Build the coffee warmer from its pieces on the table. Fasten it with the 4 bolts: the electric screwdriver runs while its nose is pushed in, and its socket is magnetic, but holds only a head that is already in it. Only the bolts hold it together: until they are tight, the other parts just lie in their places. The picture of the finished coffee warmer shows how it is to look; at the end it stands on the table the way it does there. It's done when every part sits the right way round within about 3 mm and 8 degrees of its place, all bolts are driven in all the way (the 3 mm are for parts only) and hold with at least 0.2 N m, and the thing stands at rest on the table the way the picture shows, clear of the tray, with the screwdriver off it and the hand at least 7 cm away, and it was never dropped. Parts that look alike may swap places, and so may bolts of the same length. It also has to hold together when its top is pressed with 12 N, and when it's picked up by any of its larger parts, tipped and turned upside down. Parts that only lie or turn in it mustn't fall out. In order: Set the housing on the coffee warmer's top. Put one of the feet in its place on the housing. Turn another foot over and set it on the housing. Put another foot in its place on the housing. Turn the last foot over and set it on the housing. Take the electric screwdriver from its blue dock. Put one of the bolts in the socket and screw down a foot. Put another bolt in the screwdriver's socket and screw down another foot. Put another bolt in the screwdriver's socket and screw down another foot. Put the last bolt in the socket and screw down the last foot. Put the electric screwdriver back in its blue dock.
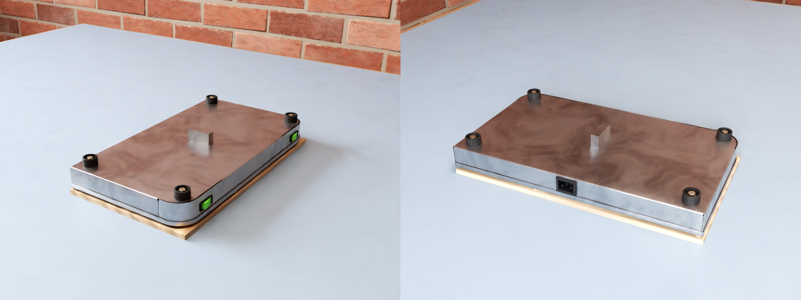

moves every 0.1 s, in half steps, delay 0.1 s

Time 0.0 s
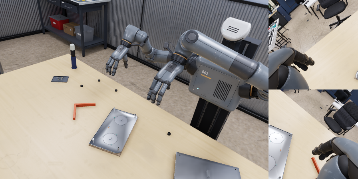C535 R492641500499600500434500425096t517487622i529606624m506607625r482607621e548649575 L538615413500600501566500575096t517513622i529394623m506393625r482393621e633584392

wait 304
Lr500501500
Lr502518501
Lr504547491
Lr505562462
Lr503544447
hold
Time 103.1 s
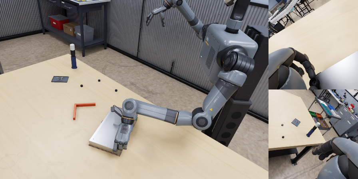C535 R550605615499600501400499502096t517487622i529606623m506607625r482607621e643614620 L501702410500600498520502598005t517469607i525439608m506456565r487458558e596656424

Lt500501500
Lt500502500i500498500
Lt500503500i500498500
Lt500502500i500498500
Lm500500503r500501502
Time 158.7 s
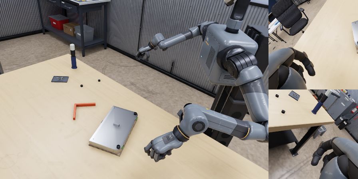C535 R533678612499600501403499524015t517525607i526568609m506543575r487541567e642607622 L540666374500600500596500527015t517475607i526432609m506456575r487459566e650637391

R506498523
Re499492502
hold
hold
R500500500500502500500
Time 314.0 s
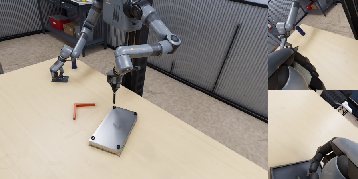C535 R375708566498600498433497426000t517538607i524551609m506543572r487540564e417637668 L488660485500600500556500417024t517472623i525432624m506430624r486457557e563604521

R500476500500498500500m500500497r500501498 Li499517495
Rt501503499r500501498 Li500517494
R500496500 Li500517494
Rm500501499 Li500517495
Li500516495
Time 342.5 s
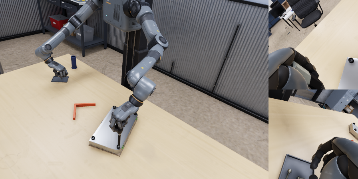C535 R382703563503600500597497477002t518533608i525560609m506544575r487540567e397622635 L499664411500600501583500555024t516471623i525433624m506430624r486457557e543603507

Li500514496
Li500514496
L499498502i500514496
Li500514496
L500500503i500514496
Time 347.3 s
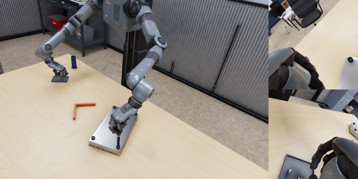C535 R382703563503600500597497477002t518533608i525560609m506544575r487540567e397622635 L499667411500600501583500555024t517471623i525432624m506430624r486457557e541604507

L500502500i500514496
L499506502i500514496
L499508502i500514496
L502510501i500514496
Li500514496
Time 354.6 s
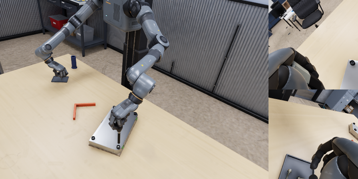C535 R382703563503600500597497477002t518533608i525560609m506544575r487540567e397622635 L499660411500600500583500556024t516471623i525432624m506429624r486457557e544602507

Li500514496m499521491
Li500515496m499521491
Li500515496m499521491
Li500515495m499521491
Li500515495m499521491
Li500515495m499521491
Li500514496m499521491
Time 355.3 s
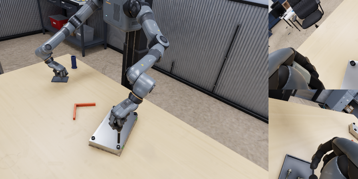C535 R382703563503600500597497477002t518533608i525560609m506544575r487540567e397622635 L499660410499600500583500556024t517471623i525433624m506430624r486457557e544602507

Li500514496m499521491
Li500514496m499521491
Lt503467486i500514495m499521491
Li500514495m499521491
Li500514496m499521491
Li500514496m499521491
Li500514496m499521491
Li500514496m499521491
Li500514496m499521491
Li500514496m499521491
Li500514496m499521491
Li500514496m499521491
Li500514496m499521491
Li500514496m499521491
Li500514496m499521491
Li500514496m499521491
Li500514496m499521491
Li500514496m499521491
Li500514496m499521491
Li500514496m499521491
Li500514496m499521491
Li500514496m499521491
Li500514496m499521491
Li500514496m499521491
Li500514496m499521491
Li500514496m499521491
Li500514496m499521491
Li500514496m499521491
Li500514496m499521491
Li500514496m499521491
Li500514496m499521491
Li500514496m499521491
Li500514496m499521491
Li500514496m499521491
Li500514496m499521491
Li500514496m499521491
Li500514496m499521491
Li500514496m499521491
Li500514496m499521491
Li500514496m499521491
Li500514496m499521491
Li500514496m499521491
Li500514496m499521491
Li500514496m499521491
Li500514496m499521491
Li500514496m499521491
Li500514496m499521491
Li500514496m499521491
Li500514496m499521491
Li500514496m499521491
Lt503467486i500514496m499521491
Li500514496m499521491
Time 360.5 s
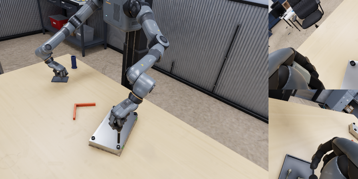C535 R382703563503600500597497477002t518533608i525560609m506544575r487540567e397622635 L499660410499600500583500556024t517471623i525432624m506430624r486457557e544602507

Li500514496m499521491
Li500514496m499521491
Li500514496m499521491
Li500514496m499521491
Li500514496m499521491
Li500514496m499521491
Li500514496m499521491
Li500514496m499521491
Li500514496m499521491
Li500514496m499521491
Li500514496m499521491
Li500514496m499521491
Li500514496m499521491
Li500514496m499521491
Li500514496m499521491
Li500514496m499521491
R499502502500498500500 Li500514496m499521491
R499506504500494500500 Li500514496m499521491
R499508504500492500500 Li500514496m499521491
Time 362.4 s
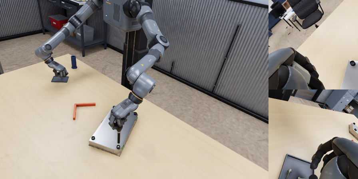C535 R382703564503600500597497478002t518533608i525560609m506544575r487540567e397622635 L499660410499600500583500556024t517471623i525433624m506430624r486457557e544602507

R498510503500494500500 Li500514496m499521491
R498510503500494500500 Li500514496m499521491
R499510504500492500500 Li500514496m499521491
R499510504500492500500 Li500514496m499521491
R499510504500492500500 Li500514496m499521491
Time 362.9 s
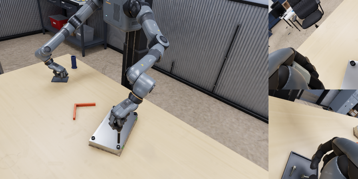C535 R382706564504600500599496484002t518533608i525560609m506544575r487540567e398622631 L499660410499600500583500556024t517471623i525433624m506430624r486457557e544602507

R498508503500494500500 Li500514496m499521491
R498508503 Li500514496m499521491
R499508502499498502500 Li500514496m499521491
R500508503 Li500514496m499521491
R500508503 Li500514496m499521491
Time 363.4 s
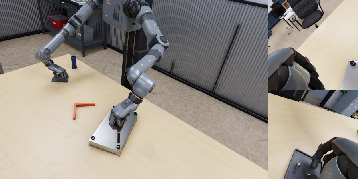C535 R381708565503600500599497489002t518533608i525560609m506544575r487540567e398621628 L499660410499600500583500556024t517471623i525433624m506430624r486457557e544602507

R502510501 Li500514496m499521491
R500508500 Li500514496m499521491
R498508499 Li500514496m499521491
R499508502 Li500514496m499521491
R500498503 Li500514496m499521491
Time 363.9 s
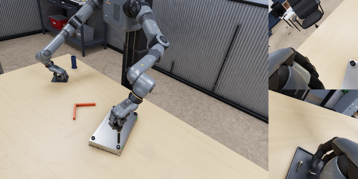C535 R381711565503600500599497489002t518534607i525560609m506544575r487540567e399621626 L499660410499600500583500556024t517471623i525433624m506430624r486457557e544602507

R500498503 Li500514496m499521491
Rt499499500 Li500514496m499521491
Li500514496m499521491
Li500514496m499521491
Li500514496m499521491
Li500514496m499521491
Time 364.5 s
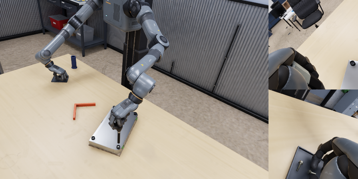C535 R381710565503600500599497489003t517533607i525560609m506544575r487540567e399621626 L499660410499600500583500556024t517471623i525433624m506430624r486457557e544602507

R500500500 Li500514496m499521491
R500502500 Li500514496m499521491
Rt500505500i499495500 Li500514496m499521491
Li500514496m499521491
Ri499495500 Li500514496m499521491
Rt500503500i499495500 Li500514496m499521491
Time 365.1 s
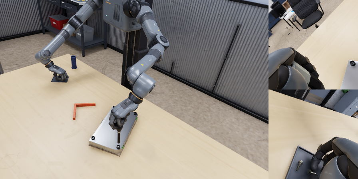C535 R381711565503600500599497489000t517536607i525556609m506544575r487540567e399621626 L499660410499600500583500556024t517471623i525433624m506430624r486457557e544602507

Li500514496m499521491
Rt500503500i500497500 Li500514496m499521491
Rt501500500i500499499 Li500514496m499521491
Rt501502499i500497498m500500498r500500498 Li500514496m499521491
R499498502m500500497r500500497 Li500514496m499521491
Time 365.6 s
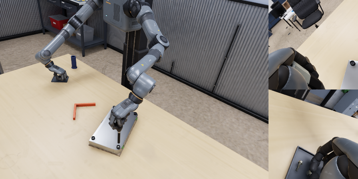C535 R381711565503600500599497489000t517539607i524552609m506544575r487540567e399621626 L499660410499600500583500556024t517471623i525433624m506430624r486457557e544602507

R500490503t501503499i500496498m500500497 Lt504467486i500514496m499521491
R502482501m500500497r500500497 Li500514496m499521491
R500474500m500500497 Li500514496m499521491
R499472502m500500497r500501498 Li500514496m499521491
R499472502r500501498 Li500514496m499521491
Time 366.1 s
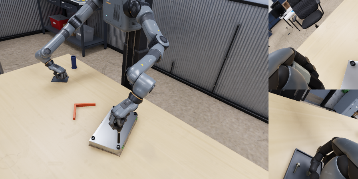C535 R381708565503600500599497489000t517539607i524552609m506544571r487540563e398621629 L498660410499600500583500556024t517471623i525433624m506430624r486457557e544602507

R499478502 Li500514496m499521491
Li500514496m499521491
R502498501501500498500 Li500514496m499521491
R502500501 Li500514496m499521491
Li500514496m499521491
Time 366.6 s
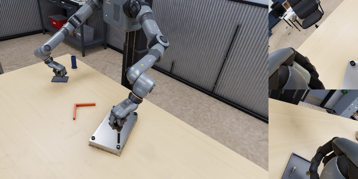C535 R381703565503600500599497489000t517539607i524552609m506544568r487541560e397621632 L499660410499600500583500556024t517471623i525433624m506430624r486457557e544602507

Li500514496m499521491
Li500514496m499521491
Li500514496m499521491
Li500514496m499521491
Li500514496m499521491
Li500514496m499521491
Li500514496m499521491
Li500514496m499521491
Li500514496m499521491
Li500514496m499521491
Ri500496498 Li500514496m499521491
Li500514496m499521491
Li500514496m499521491
Li500514496m499521491
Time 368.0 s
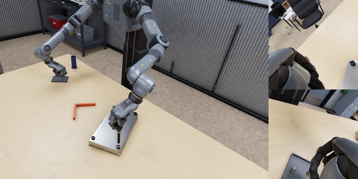C535 R381703565504600501599497489000t517539607i524551609m506544568r487541560e397621632 L499660410499600500583500556024t517471623i525433624m506430624r486457557e544602507

Li500514496m499521491
Li500514496m499521491
Li500514496m499521491
Li500514496m499521491
Li500514496m499521491
Li500514496m499521491
Li500514496m499521491
Li500514496m499521491
Li500514496m499521491
Li500514496m499521491
Li500514496m499521491
Li500514496m499521491
Li500514496m499521491
Li500514496m499521491
Li500514496m499521491
Li500514496m499521491
Li500514496m499521491
Li500514496m499521491
Li500514496m499521491
Li500514496m499521491
Li500514496m499521491
R502498501 Li500514496m499521491
R508490496502504501500t500503499 L497488508i500514496m499521491
R514480490506512502500 L492478514i500514496m499521491
R515478489513520502500 L488464524i500514496m499521491
R511482491519528504500 L484452533i500514496m499521491
R510486490521530505500t501503499 L480444539i500514496m499521491
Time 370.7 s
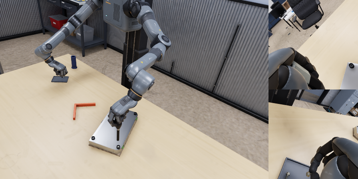C535 R384700563503600505598498481000t516539607i524551609m506544568r487541560e397622634 L497656413499600500583500556024t517471623i525433624m506430624r486457557e547601508

R509486491521530505500 L477442540i500514496m499521491
R507486490519532504500 L475444543500502500500i500514496m499521491
R506486492519532504500 L474448548500504500500i500514496m499521491
R507486493521530505500 L470454553502506501500i500514496m499521491
R509486494521530505500 L468462556502510501500i500514496m499521491
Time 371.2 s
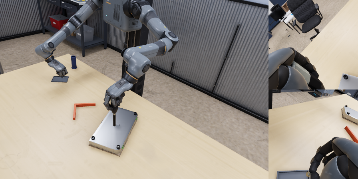C535 R386696561503597524588509454000t516539607i524551609m506544568r487541560e397622633 L491642424500600500584500555024t517471623i525433624m506430624r486457557e557597513

R510486492519532504500 L469472559500514500500i500514496m499521491
R507486493519532504500i500496497 L467480560500516500500i500514496m499521491
R507486493522530503500 L465488564502518501500i500514496m499521491
R509488494520530502500 L461492566502520501500i500514496m499521491
R512490494520532499500 L461498566500522500500i500514496m499521491e510498507
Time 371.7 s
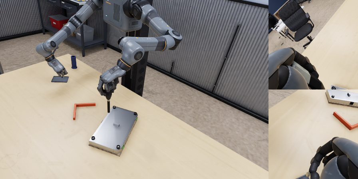C535 R388692560508592540573522435000t516539607i524551609m506544568r487541560e398622632 L483636438500600500589500545024t517471623i525433624m506430624r486457557e563596516

R512492494520532499500 L461498563500522500500i500514496m499521491
R512494494521532498500 L460496560502520501500i500514496m499521491
R513496495521532495500 L457496561502520501500i500514496m499521491
R515498493519530491500 L453496557500520500500i500514496m499521491
R515498493517530490500 L452496554499520502500i500514496m499521491
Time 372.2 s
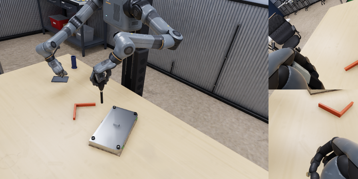C535 R392690558525581553550537421000t516539607i524551609m506544568r487541560e399622629 L471636457499600500597500525024t517471623i525433624m506430624r486457557e564597517

R515498493517532490500 L450496553499522502500i500514496m499521491
R516498494516532487500 L448498554502522501500i500514496m499521491
R516498494513532485500 L448496554502520501500i500514496m499521491
R516498494511530484500 L450498553500520500500i500514496m499521491
R518500495511530481500 L451498556499522502500i500514496m499521491
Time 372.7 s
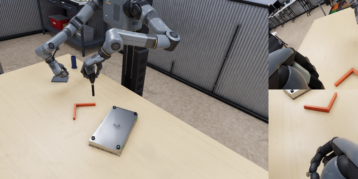C535 R397689557546570555532544416000t516539607i524551609m506544568r487541560e401623627 L459636469499600500600501508024t517471623i525433624m506430624r486457557e559598514

R518500495509530480500e504506508 L451498556500522503500i500514496m499521491
R519498494508532479500 L454498558502520501500i500514496m499521491
R519498494508532479500 L456498559500520500500i500514496m499521491
R519498494506530477500 L456496562499520502500i500514496m499521491
R519498494505530479500 L459494562500520503500i500514496m499521491
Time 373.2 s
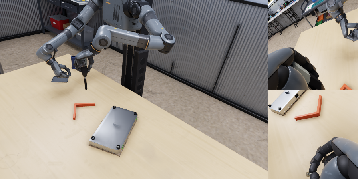C535 R403688554575552542514548414000t516539607i524551609m506544568r487541560e403626630 L445636486499600500599501487023t517471623i525433624m506430624r486457557e552600510

R521500495507530480500t502503499 L461494563502522501500i500514496m499521491
R521498495508530479500 L462496564500522500500i500514496m499521491
R521498495506532477500 L466498566499522502500i500514496m499521491
R522498493506532477500 L472498568500520503500i500514496m499521491
R521498495508530479500 L478498570502520501500i500514496m499521491
